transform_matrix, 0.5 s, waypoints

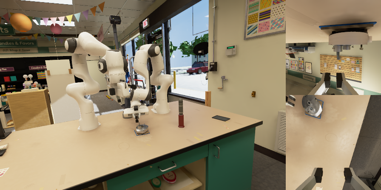R 522 -181 1049, 0 4 -100, 99 12 0, 42. L 323 -22 859, 89 -31 -33, 33 94 0, 11. Camera 1318 -375 1227, -91 38 -18, 40 91 -7
right matrix: -0.119 0.993 -0.004 0.522 0.992 0.119 0.039 -0.181 0.039 0.000 -0.999 1.049; gripper: 0.042
left matrix: -0.312 0.329 0.892 0.323 0.111 0.944 -0.309 -0.022 -0.944 0.003 -0.331 0.859; gripper: 0.011

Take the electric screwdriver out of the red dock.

right matrix: -0.117 0.993 -0.002 0.521 0.993 0.117 0.031 -0.181 0.031 0.002 -1.000 1.049
left matrix: -0.313 0.327 0.892 0.317 0.112 0.945 -0.307 -0.020 -0.943 0.004 -0.332 0.881
